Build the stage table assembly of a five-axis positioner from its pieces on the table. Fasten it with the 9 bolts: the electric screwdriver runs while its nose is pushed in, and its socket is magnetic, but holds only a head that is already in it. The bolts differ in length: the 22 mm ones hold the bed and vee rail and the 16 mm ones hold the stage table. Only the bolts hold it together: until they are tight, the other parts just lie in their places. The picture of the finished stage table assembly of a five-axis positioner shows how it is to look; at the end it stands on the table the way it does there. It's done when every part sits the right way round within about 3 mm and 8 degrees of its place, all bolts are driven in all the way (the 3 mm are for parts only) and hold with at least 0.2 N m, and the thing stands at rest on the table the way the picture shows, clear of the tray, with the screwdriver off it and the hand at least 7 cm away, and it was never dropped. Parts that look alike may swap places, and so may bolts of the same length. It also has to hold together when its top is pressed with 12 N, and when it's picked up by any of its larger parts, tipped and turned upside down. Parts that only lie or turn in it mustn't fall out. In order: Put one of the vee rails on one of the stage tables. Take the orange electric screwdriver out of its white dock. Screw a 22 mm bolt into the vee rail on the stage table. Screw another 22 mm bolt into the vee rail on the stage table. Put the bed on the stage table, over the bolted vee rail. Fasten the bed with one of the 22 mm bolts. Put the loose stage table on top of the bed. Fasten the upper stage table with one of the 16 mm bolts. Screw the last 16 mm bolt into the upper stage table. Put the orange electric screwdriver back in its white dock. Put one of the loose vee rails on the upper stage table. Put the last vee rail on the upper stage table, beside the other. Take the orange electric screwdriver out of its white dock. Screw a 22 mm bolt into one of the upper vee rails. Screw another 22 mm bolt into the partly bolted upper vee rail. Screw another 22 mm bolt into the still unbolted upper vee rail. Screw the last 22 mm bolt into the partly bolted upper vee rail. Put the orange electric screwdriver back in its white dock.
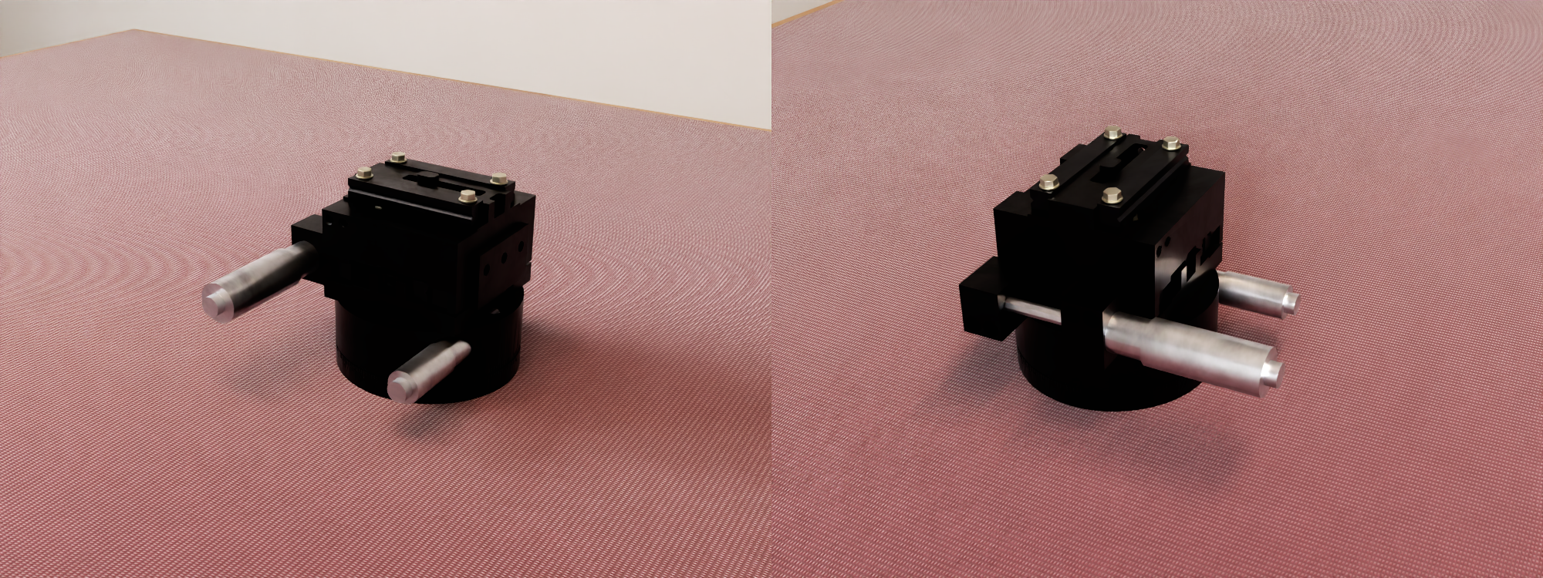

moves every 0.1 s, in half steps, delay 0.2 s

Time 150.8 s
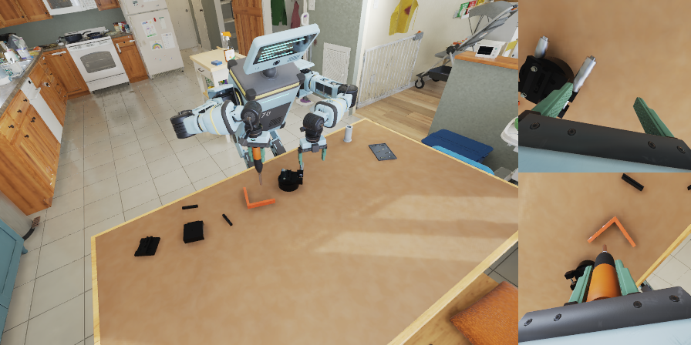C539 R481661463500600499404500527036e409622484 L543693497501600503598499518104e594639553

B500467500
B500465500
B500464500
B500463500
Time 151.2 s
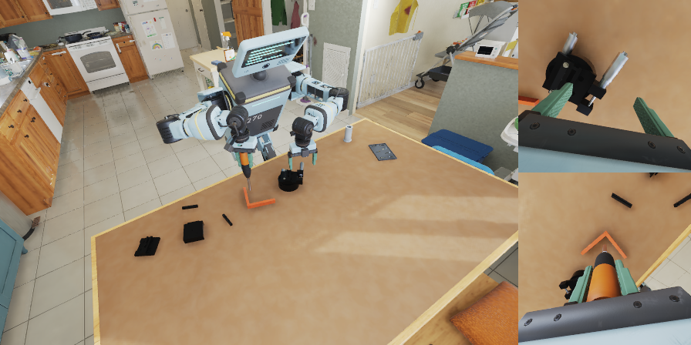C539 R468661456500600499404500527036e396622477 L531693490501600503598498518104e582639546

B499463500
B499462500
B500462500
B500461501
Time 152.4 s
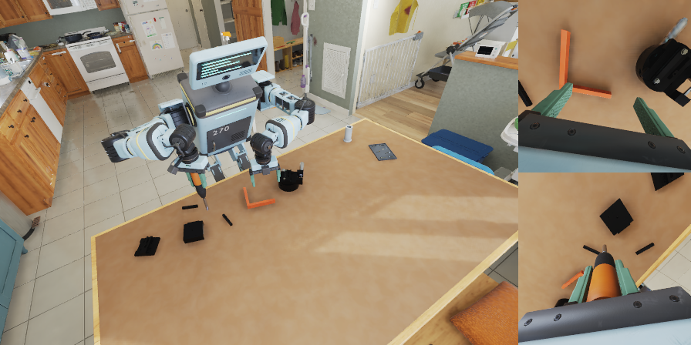C539 R424661430500600499404500527036e351622451 L486693464501600503598498518104e537639521

B500461500
B500461500
B500462500
B500462501
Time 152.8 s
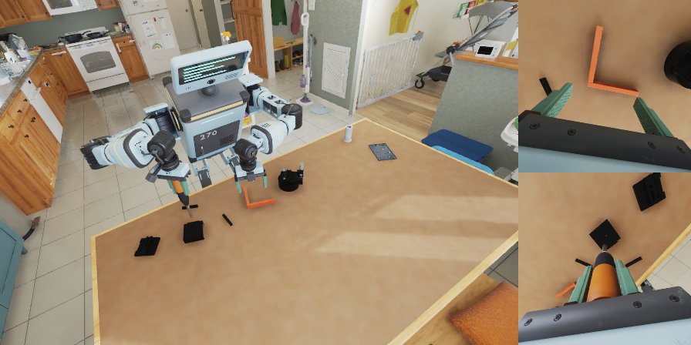C539 R408661422500600499404500526036e336622443 L471693456501600503598498518104e522639512

B500462501
B500463500
B500464500
B499465500
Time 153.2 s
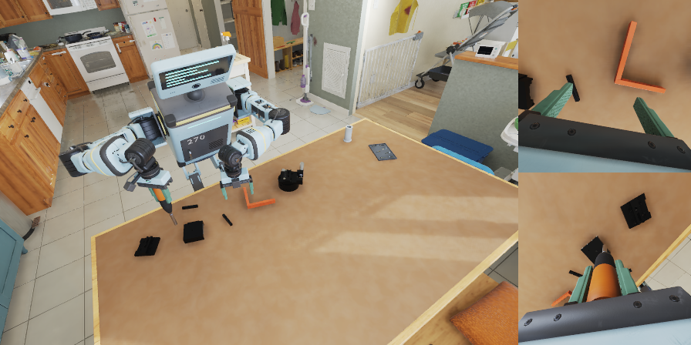C539 R394661413500600499404500526036e321622434 L456693448501600503598498519104e507639504

B499466500
B500467500
B500469500
B500470500
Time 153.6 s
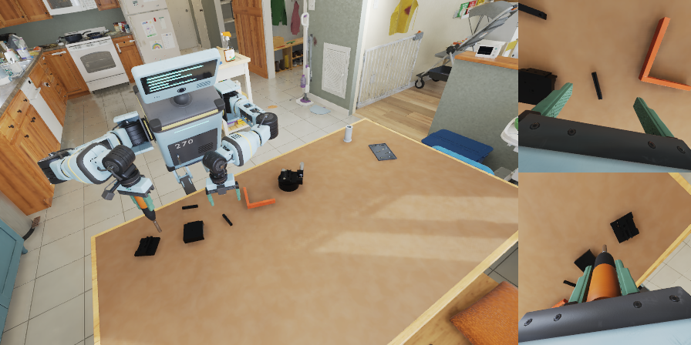C539 R380661406500600499404500526036e308622427 L442693440501600503598498519104e493639496

B500471500
B500472500
B500473500
B500474500
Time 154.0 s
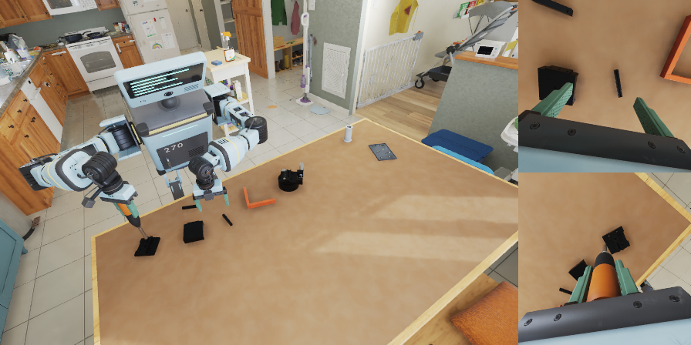C539 R368661399500600499404500526036e296622420 L430693433501600503598498519104e482639489

B500476500
B500478501
B500480501
B500481500
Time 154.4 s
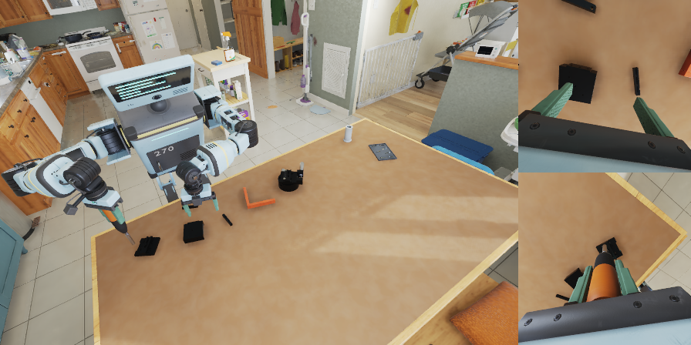C539 R358661393500600499404500526036e286622414 L420693427501600503598498519104e472639484

B499483500
B499484500
B500486500
B500488500
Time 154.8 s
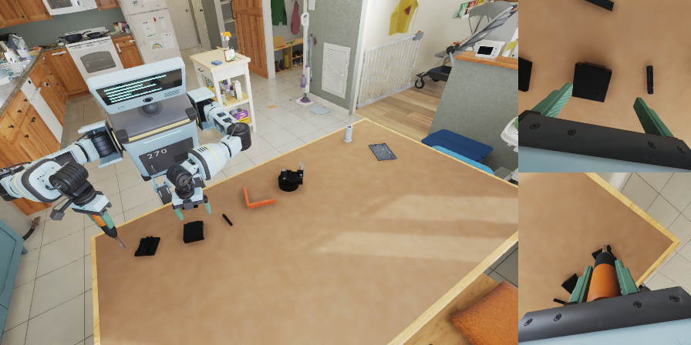C539 R351661389500600499403500526036e279622410 L413693423501600503598498519104e464639480

B500490500
B500491500
B500493500
B500495500
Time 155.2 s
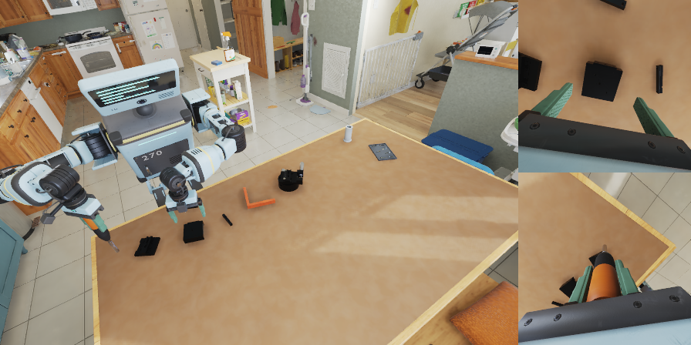C539 R346661386500600499403500526036e274622407 L408693421501600503598498519104e459639477

hold
hold
hold
hold
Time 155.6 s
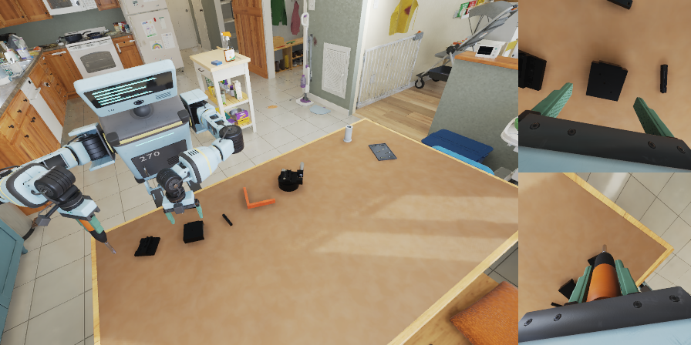C539 R344661385500600499403500526036e272622406 L406693419501600503598498519104e457639476

hold
hold
hold
hold
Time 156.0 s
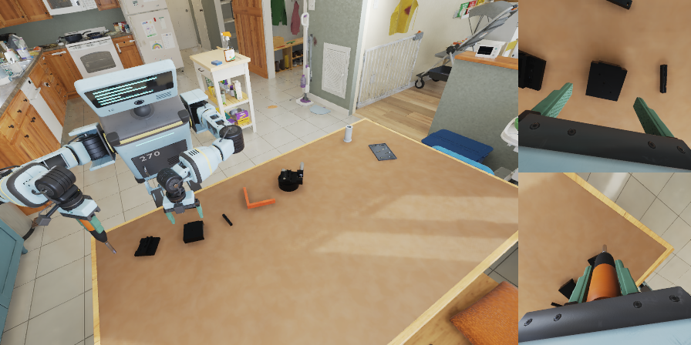C539 R344661385500600499403500526036e272622406 L406693420501600503598498519104e458639476

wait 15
L500516500
L503540501
L506554501
L506554501
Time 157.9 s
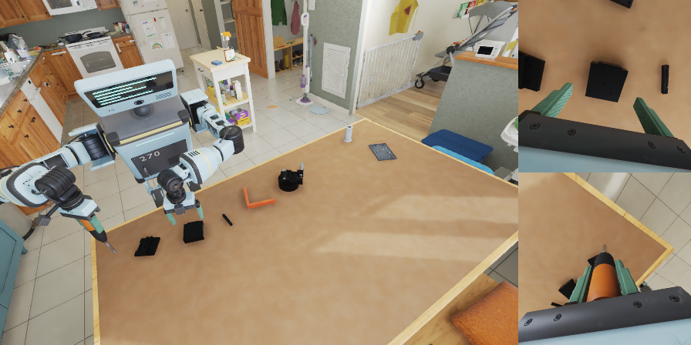C539 R344661385500600499403500526036e272622406 L406696420501600503598498519104e457640476

L503538501
hold
hold
hold
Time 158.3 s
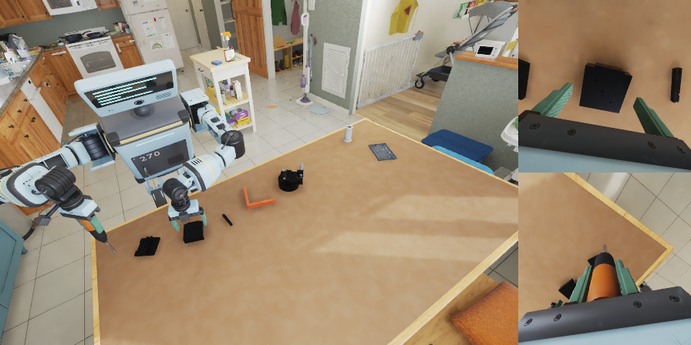C539 R344661385500600499403500526036e272622406 L407706420501600503598498519104e458646476

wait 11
L500502500
L500514500
L498530501
L497538499
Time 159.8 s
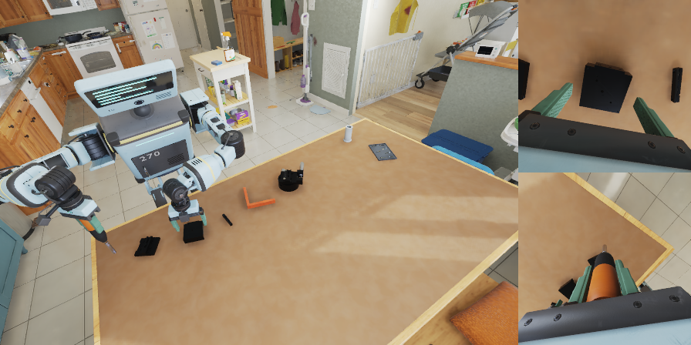C539 R344661385500600499403500526036e272622406 L407706420501600503598498519104e458646476

L499534498
L502522499
hold
L500502500
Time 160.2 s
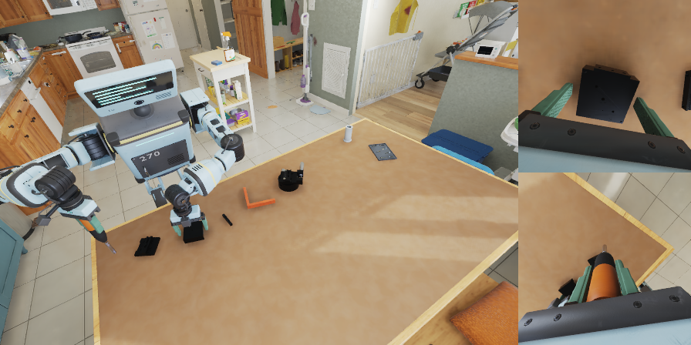C539 R344661385500600499403500526036e272622406 L407713419501600503598498519104e456650476

L500500500500500500460e502492499
L500500500500500500460
L500498500500500500460
L500500500500500500460
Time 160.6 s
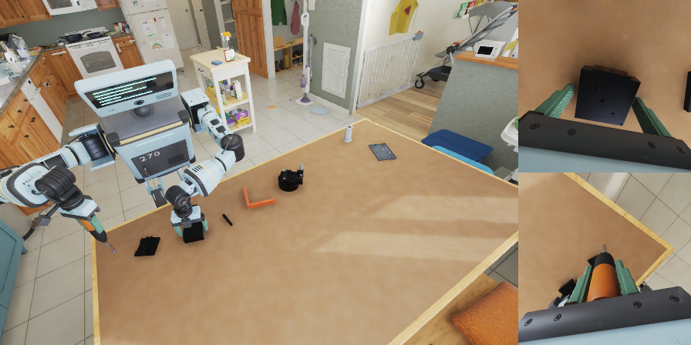C539 R344662385500600499403500526036e272622406 L407714419501600503598498519091e456650476

L500500500500500500490
L500500500500500500490
L500496500500500500490
L500484500
L500474500
L500468500
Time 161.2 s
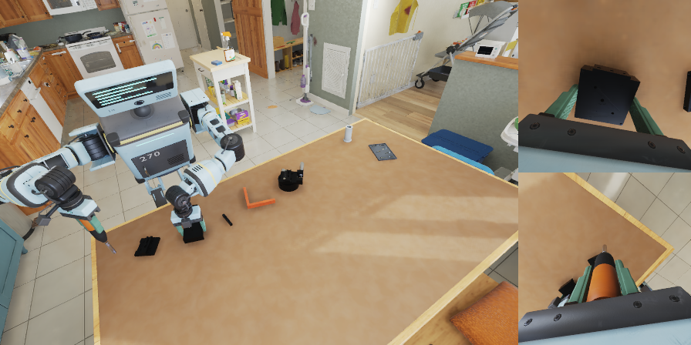C539 R344661385500600499403500526036e272622406 L407714419501600503598498519082e456650476

L499472503
hold
L500494500
hold
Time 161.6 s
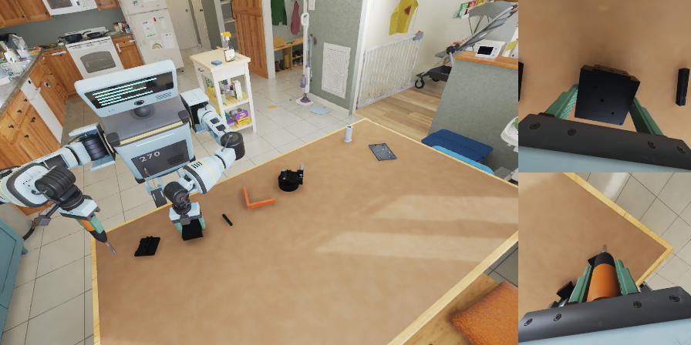C539 R344661385500600499403500526036e272622406 L407709420501600503598498519082e457647476

hold
hold
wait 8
L514492510500496500500
L534482523500488500500
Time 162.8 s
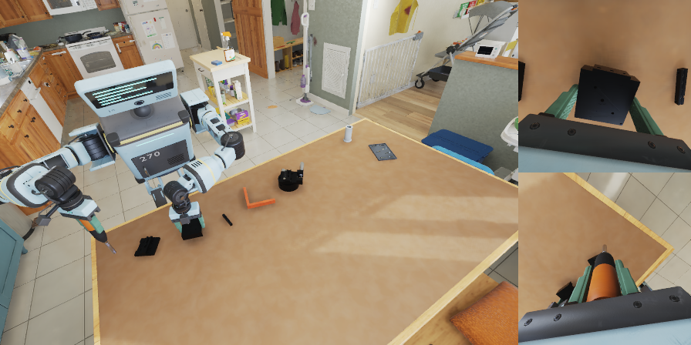C539 R344661385500600499403500526036e272622406 L407708419501600503598498519082e457647476

L559474536498482501500
L578472547500478500500e567482557
L588472552501474497500
L590474554499474498500
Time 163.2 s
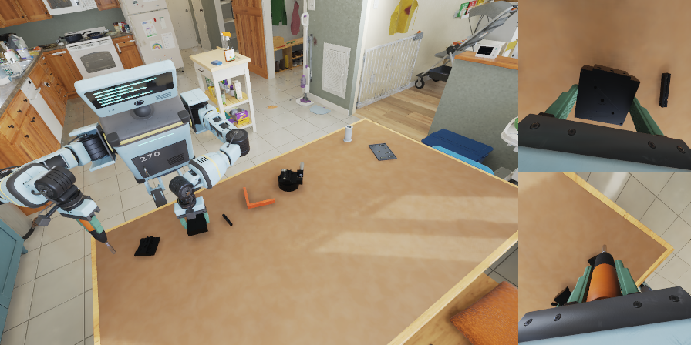C539 R344661385500600499403500526036e272622406 L414705424501600502596499526082e464646482

L592476557500474500500e564484578
L595474558500474500500
L595476555502474499500
L597476551502474499500
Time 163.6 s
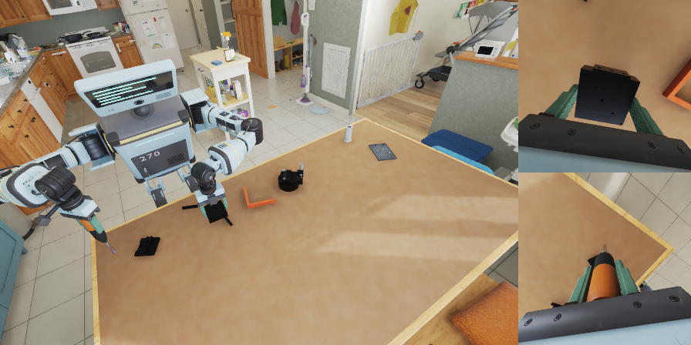C539 R344662385500600499403500526036e272622406 L435700436501600502589498545082e480642498

L595478551500476500500e536484582
L592478550499476498500
L591480553499474498500
L593482556500472500500
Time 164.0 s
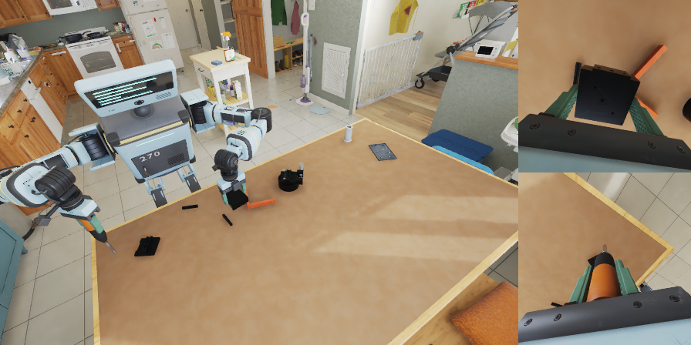C539 R344661385500600499403500526036e272622406 L456695448501600502579498562082e490640516

L593482556500474500500e514488577
L592482555501474497500
L592482550501472497500
L595486551500472500500
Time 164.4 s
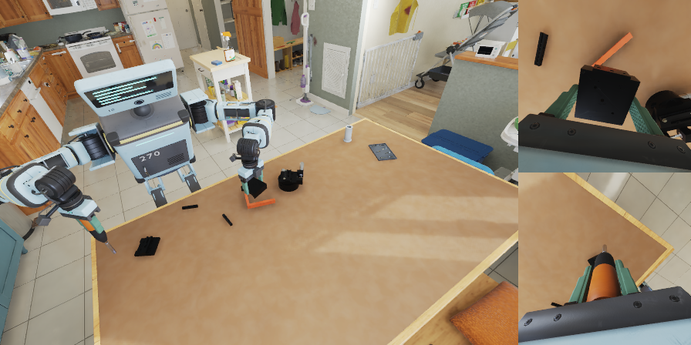C539 R344661385500600499403500526036e272622406 L477692460501600502565498576082e494638534

L596488553500472500500
L592494555499470498500
L588500555499468498500
L584504553499468498500
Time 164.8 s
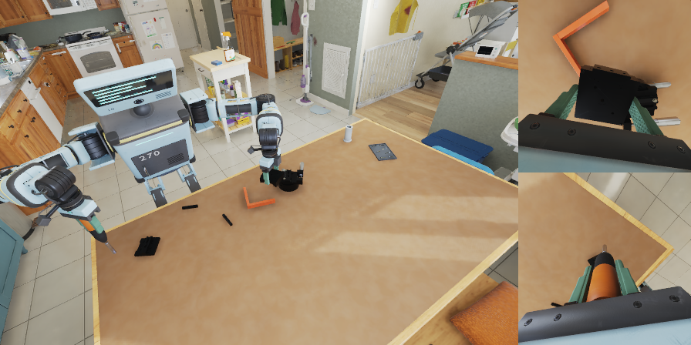C539 R344661385500600499403500526036e272622406 L498689471501600502547498588082e495637547

L568512542500472500500e497496525
L547522529500476500500
L524518515499484498500
hold
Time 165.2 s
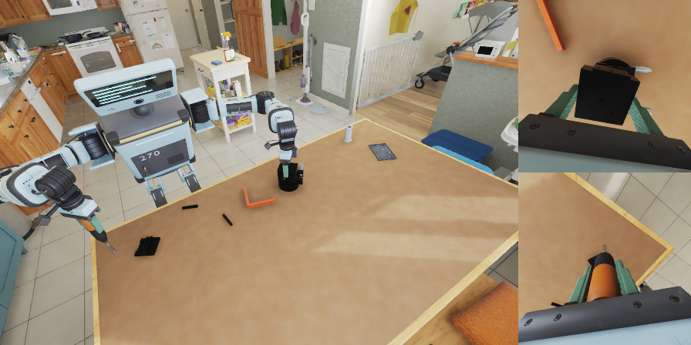C539 R344661385500600499403500526036e272622406 L516691482500600502525498597082e494637556

L501496502
hold
hold
hold
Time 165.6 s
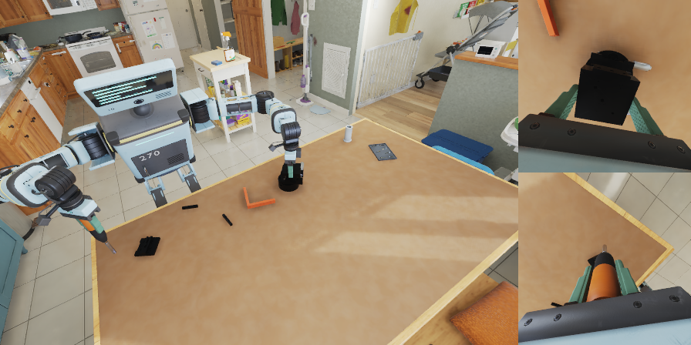C539 R344661385500600499403500526036e272622406 L519694484501600501518499598082e494637557

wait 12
L492498503
L477498508502500499500
L470502510501502497500
L480508506
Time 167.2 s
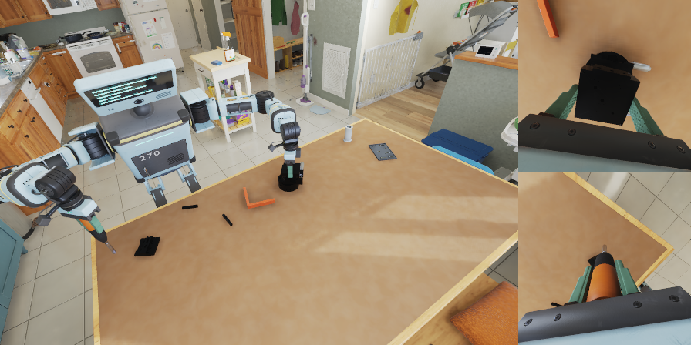C539 R344661385500600499403500526036e272622406 L518694484501600501518498598082e494637557

L493514504
L499516503
L501516502
L500512500
